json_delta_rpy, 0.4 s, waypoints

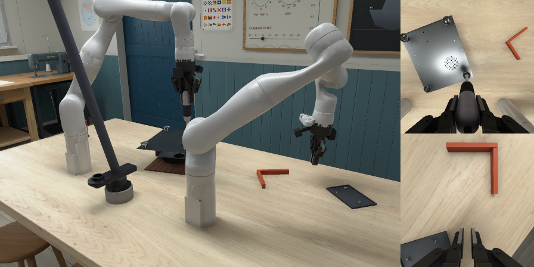R 514 -529 104, 0 10 -100, 81 58 6, 12. L 296 -87 329, 0 0 -100, 0 -100 0, 31. Camera -679 -907 599, 75 58 -31, 61 -79 -2

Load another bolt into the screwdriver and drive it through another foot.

{"right": {"position": {"x": 22.3, "y": -118.1, "z": -40.5}, "rotation": {"roll": -5.7, "pitch": 0.1, "yaw": 19.7}}, "left": {"position": {"x": 0.1, "y": 0.1, "z": 0.1}, "rotation": {"roll": 0.0, "pitch": 0.1, "yaw": 0.0}, "grip": 0.25}}
